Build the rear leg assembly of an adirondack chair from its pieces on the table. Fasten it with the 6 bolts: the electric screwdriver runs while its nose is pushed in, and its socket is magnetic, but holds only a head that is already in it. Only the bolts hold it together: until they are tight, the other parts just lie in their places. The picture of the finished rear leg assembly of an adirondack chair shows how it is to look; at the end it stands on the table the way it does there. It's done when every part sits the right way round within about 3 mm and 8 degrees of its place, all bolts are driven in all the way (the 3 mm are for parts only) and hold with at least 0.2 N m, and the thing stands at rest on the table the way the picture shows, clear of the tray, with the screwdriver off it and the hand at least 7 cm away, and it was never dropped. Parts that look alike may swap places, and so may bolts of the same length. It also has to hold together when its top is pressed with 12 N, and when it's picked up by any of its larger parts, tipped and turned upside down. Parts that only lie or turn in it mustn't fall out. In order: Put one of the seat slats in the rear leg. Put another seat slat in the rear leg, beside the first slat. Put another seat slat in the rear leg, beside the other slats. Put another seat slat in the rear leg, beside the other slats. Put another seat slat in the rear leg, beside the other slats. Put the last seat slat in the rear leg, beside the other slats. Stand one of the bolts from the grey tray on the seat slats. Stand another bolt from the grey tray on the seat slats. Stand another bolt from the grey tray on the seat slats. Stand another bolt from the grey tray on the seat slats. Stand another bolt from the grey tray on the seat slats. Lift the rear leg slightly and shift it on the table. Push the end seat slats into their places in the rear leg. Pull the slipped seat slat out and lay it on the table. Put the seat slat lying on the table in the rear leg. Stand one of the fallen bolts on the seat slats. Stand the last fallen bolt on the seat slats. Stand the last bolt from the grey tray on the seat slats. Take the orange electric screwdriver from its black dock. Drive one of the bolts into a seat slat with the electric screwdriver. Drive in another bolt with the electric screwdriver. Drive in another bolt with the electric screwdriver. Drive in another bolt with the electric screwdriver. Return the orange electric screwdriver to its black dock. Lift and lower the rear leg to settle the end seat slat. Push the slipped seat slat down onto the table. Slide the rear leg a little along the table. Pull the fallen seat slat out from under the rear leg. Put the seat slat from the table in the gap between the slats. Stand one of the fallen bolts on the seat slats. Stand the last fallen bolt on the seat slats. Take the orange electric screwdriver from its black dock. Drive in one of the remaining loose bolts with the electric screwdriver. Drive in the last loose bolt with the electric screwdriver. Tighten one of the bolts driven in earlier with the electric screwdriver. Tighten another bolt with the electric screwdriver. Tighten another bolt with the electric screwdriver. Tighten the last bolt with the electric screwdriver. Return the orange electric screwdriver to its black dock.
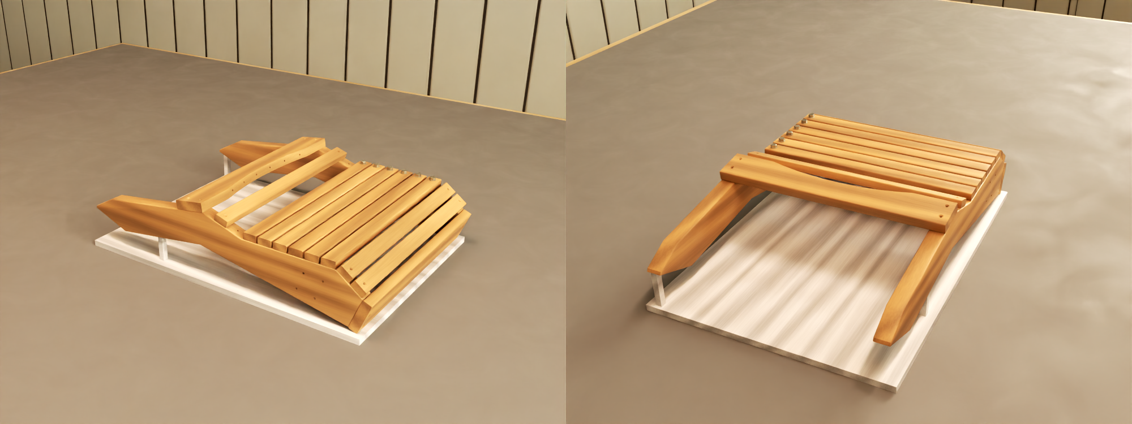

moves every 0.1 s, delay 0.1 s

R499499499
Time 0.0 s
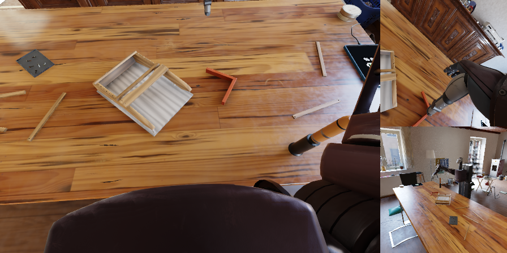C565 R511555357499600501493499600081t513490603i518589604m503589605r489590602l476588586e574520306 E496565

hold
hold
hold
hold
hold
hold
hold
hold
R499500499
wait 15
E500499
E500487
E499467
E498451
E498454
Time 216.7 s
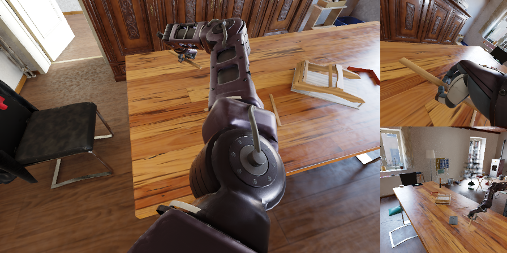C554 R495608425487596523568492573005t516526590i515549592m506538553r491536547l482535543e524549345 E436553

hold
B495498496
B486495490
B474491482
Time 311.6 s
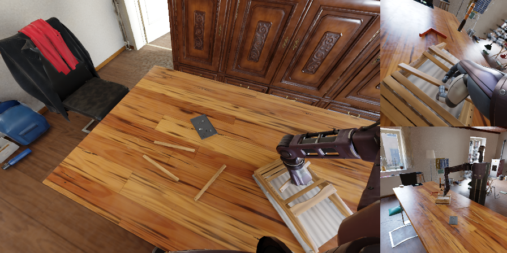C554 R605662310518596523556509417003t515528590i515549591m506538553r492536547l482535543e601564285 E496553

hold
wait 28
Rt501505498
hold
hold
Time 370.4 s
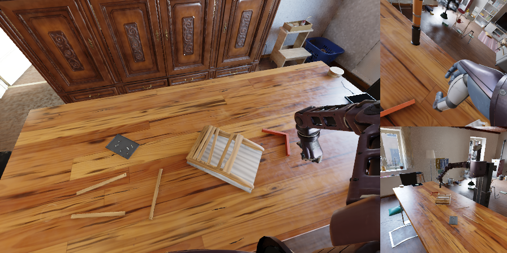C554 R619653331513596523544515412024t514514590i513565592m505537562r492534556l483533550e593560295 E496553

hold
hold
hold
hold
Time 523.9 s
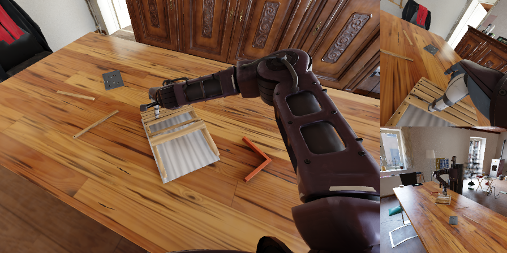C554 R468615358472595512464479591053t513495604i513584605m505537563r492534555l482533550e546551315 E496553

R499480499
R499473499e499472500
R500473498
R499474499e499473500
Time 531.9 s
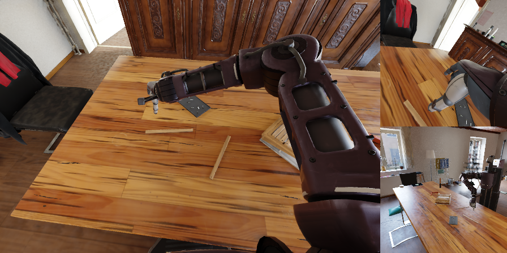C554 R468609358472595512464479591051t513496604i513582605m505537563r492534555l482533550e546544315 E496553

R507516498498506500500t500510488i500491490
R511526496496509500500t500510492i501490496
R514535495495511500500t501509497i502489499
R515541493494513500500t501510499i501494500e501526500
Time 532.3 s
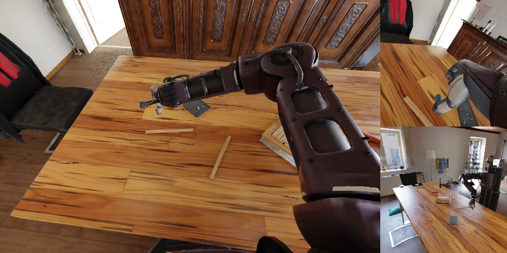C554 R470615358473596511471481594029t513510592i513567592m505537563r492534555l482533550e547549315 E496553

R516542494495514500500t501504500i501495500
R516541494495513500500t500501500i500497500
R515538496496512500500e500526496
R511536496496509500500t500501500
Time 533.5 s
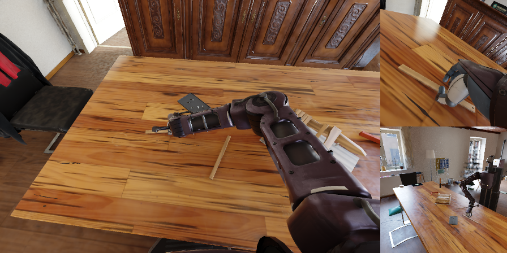C554 R480648355475597507496492600008t515525590i515553591m505536562r492534555l482533550e547573312 E496553

Rt500499500
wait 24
R500500500
R499502500500501500500
R499505500
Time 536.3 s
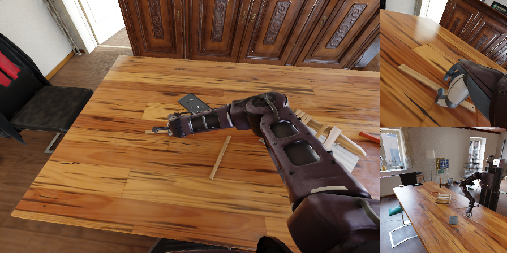C554 R479648355475596507496492600012t514522591i515556592m505537563r492534556l482533550e547574312 E496553

R498508501
R499510501
R499510500
R499508499
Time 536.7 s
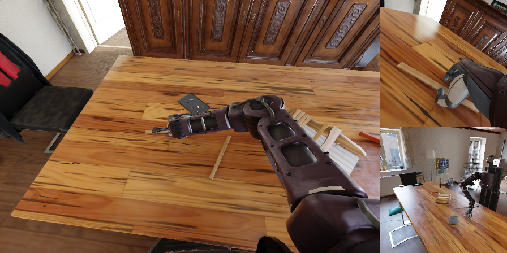C554 R479651356475596507497492600012t514522591i515556592m505537563r492534556l482533550e546576311 E496553

R499505500
hold
hold
hold
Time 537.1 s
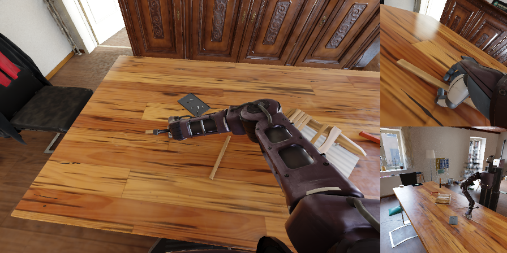C554 R479653356475596507497492600012t514522591i515556592m505537563r492534556l482533550e545578311 E496553

R499500499
hold
hold
hold
hold
R499501499
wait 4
Rt501500501i500499500
Rt500504501i500495500
hold
Rt500504500i500495500
Ri501495500
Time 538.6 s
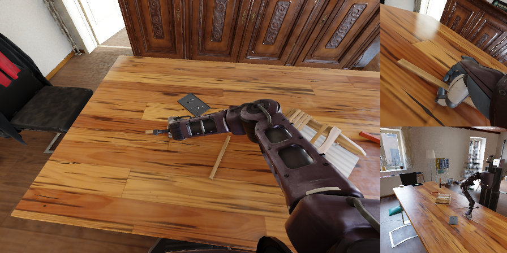C554 R479653356475596507497492600008t514524591i515553592m505537563r492534556l482533550e545578311 E496553

Rt500503500i500495500
Rt500498500i500499500
Rt500501499i500498498m500500499r500500499
Rt501503498i501496497m500500497r500500497l500500498
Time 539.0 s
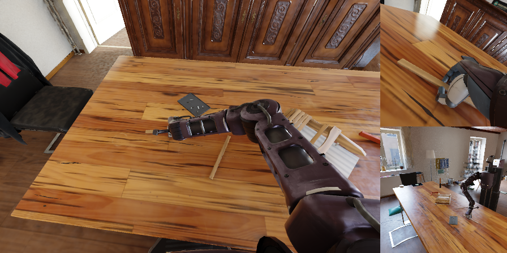C554 R479653356475596507497492600005t514525590i515550592m505536563r492534556l482533550e545578311 E496553

Rt500506498i501494497
Rt501505498m500500497
Rt500506498i501494498m500500497r500500498l501500498
Rt501507498i501493497r500500498
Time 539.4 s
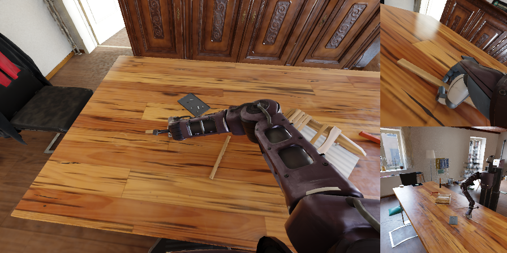C554 R479654356475596507497492600004t515526590i515549591m505537559r492534553l482533548e545578311 E496553

Rm500500497r500500498l501500498
Rr500500498l500500498
Rm500500497r500500498
Rr500500498l500500498
Rm500500498r500500498
Rm500501498l500501499
Rr500501498
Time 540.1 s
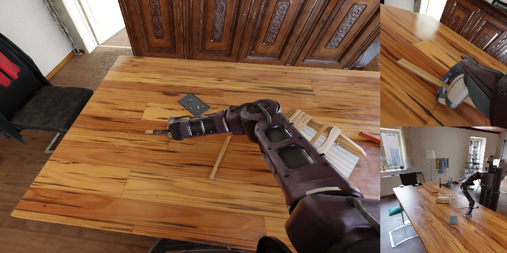C554 R479654356475596507497492600004t515526590i515549592m506537554r492534549l483533544e545578311 E496553

hold
R499499499l500501499
R499496499r499501499
R499487500
R499474500l500501500
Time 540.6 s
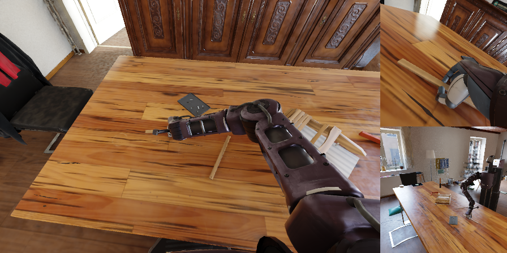C554 R479653356475597507497492600005t515526590i515548592m506538553r492535547l482535543e545578311 E496553

R500464500r500501500
R500459500e509472507
R500460499
R499462499
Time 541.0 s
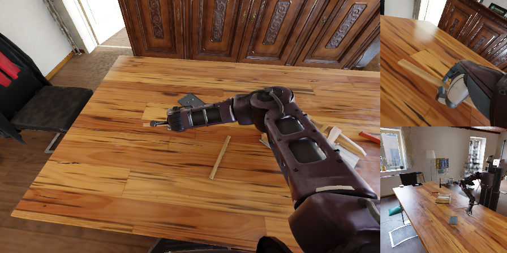C554 R479639356474596507497492600005t515526590i515548592m506538553r491536547l482535543e548570313 E496553

R499469499
R498480500e501485502
R499491499
Rt500507497
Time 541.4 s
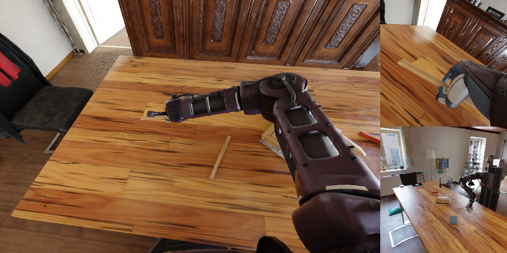C554 R479630356475596507497492600005t515526591i515548592m506538553r491536547l482535543e551563314 E496553

R499499499
hold
hold
hold
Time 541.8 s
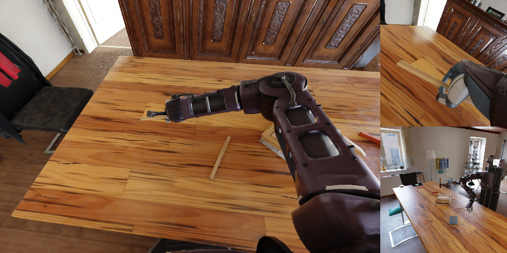C554 R479629356475596507497492600005t514526590i515548592m506538553r491536547l482535543e550562314 E496553

R499495499
R499487499t501507497e499487500
R500478499e499478500
R499472499e499471500
R499471499e499472500
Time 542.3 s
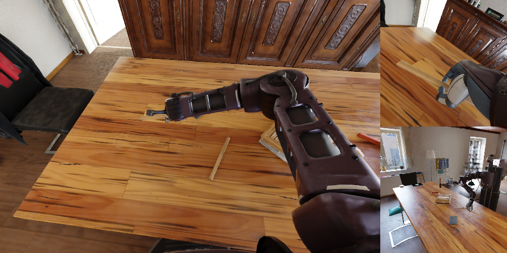C554 R479628356475596507497492600005t514526590i515548592m506538553r491536547l482535543e550561314 E496553

R499474499i501494497e499474500
R500480499
hold
hold
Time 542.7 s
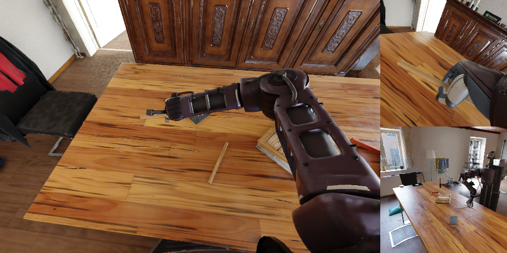C554 R479628356475596507497492600005t514526590i515549592m506538553r491536547l482535543e550560314 E496553

R499498499
hold
hold
hold
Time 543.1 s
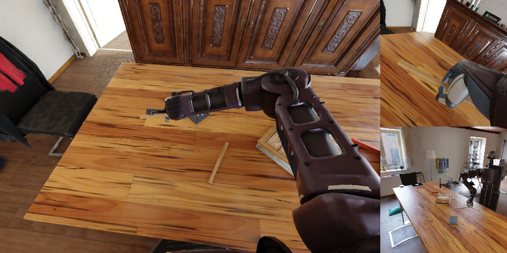C554 R479627356475596507497492600005t514526590i515549592m506538553r491536547l482535543e551560314 E496553

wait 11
R499499499500501500500
R500500499
R503500499500502500500
R510500498500505500500
R517500496500509500500
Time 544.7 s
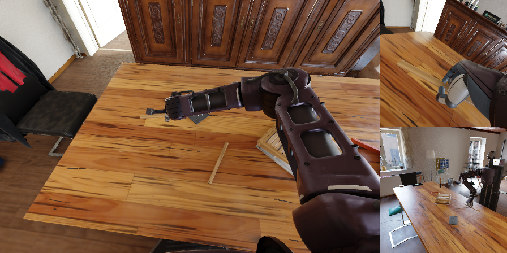C554 R479627356475596507498492600005t514526590i515549592m506538553r491536547l482535543e551560314 E496553

R526501495500513499500
R533502494500517499500e517501497
R537503494500520500500
R538503493499520500500
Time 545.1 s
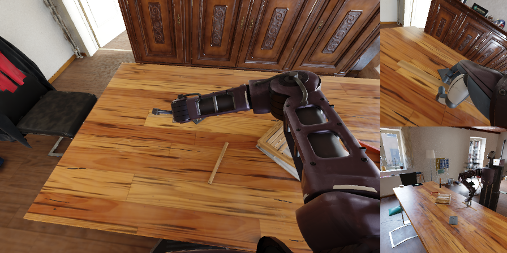C554 R489627355476597511514492599005t514526590i515549592m506538553r491536547l482535543e556560313 E496553

R539503494499521500500e517499496
R539503495499520499500e512490498
R538502495499521499500e509483499
R538502495499521499500e509484498
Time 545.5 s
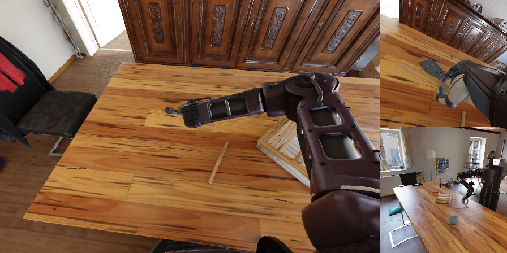C554 R504628353480597516541493591005t514526590i515549592m506538553r491536547l482535543e563559312 E496553

R538501495499521500500e509485498
R538501495500520500500e511489497
R538502494500520500500e512492497
R538502494499520500500e510490497
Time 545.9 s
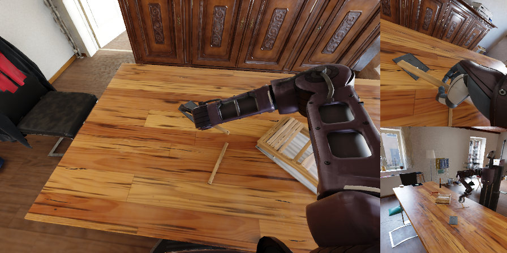C554 R519630352485597520564494576005t514526590i515549592m506538553r491536547l482535543e567555311 E496553

R538502493499520499500
R538500494499521499500e510490496
R538503493499521500500e510491496
R538502494500520500500e509490496
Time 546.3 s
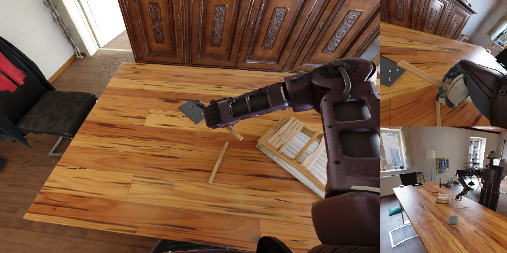C554 R534631350491597523583495556005t514526590i515549592m506538553r491536547l482535543e572552309 E496553

R538503494500520500500e511495495
R538503494499521500500
R538504495499521500500e513500493
R538504495500520500500
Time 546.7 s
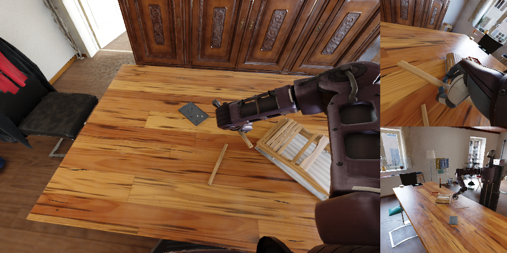C554 R549635348497597524595496531005t514526590i515549592m506538553r491536547l482535543e576552307 E496553

R539503495500520500500e513499493
R539504494500520500500
R538501495500520500500e513499492
R538500494500521500500
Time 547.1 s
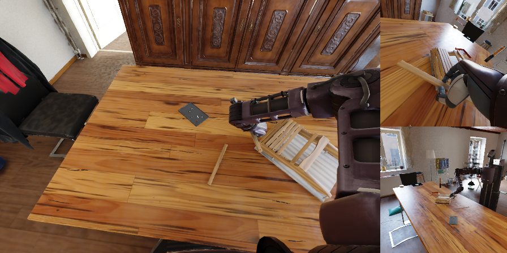C554 R565637347503597524600496504005t514526590i515549592m506538553r491536547l482535543e582553304 E496553

R537501494500521501500
R538502495500521501500
R539501495500520500500
R539501494500520500500t501507496
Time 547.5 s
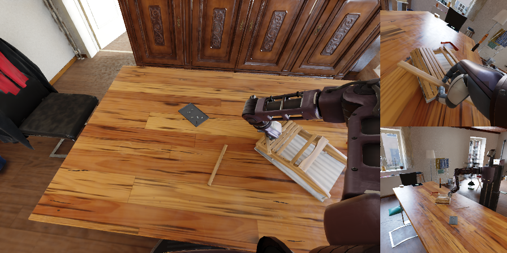C554 R580640346508597522597498476005t514526590i515549592m506538553r491536547l482535543e587556301 E496553

R539501494500520500500
R539501495500520500500
R539501495500520500500t501507497
R538501495500520500500
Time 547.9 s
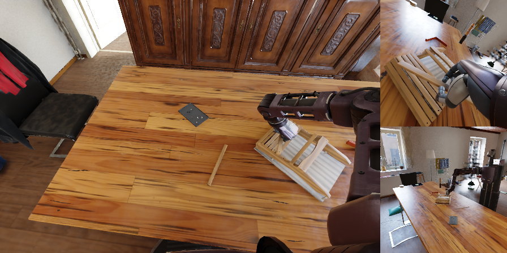C554 R596641344513597519587498451005t515526590i515549592m506538553r491536547l482535543e590558298 E496553

R536502495500519500500
R532505496501518500500
R524510497501514500500e497513504
R516514497500509500500
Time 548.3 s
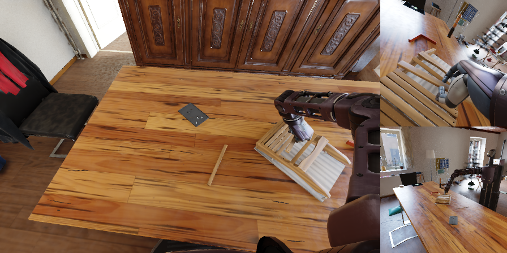C554 R610642343517597515571498430005t515526590i515549592m506538553r491536547l482535543e591561297 E496553

R508515499500504500500
R503512499
R500509499
hold
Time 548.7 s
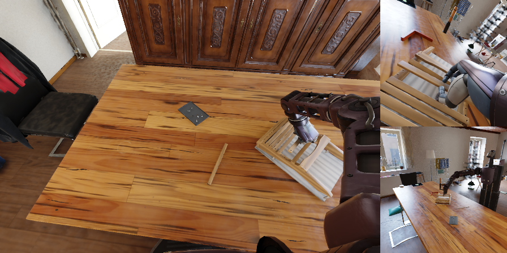C554 R615645342518597514565499424005t515526590i515549592m506538553r491536547l482535543e588564298 E496553

hold
R499499499
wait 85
R499501500499500499500
R498502502497499499500
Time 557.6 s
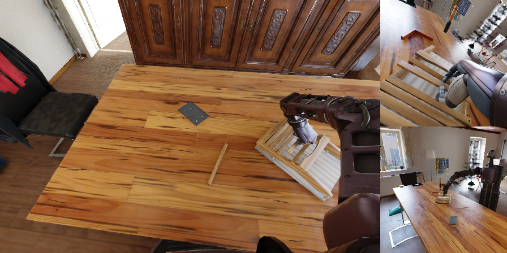C554 R615646342518597514565499424005t515526590i515549592m506538553r491536547l482535543e588565298 E496553

R497505504495498499500
R496507505495497499500
R496508504496498499500
R498507501
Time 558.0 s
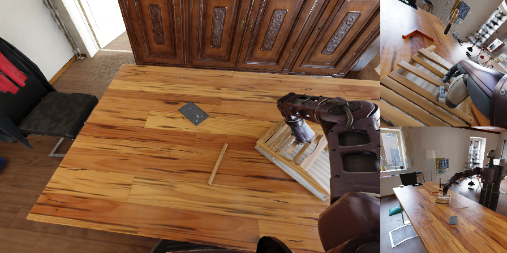C554 R615648344519598509567494426005t515526590i515549592m506538553r491536547l482535543e583569301 E496553

R499506500
R499504499
R498504499
R499503499
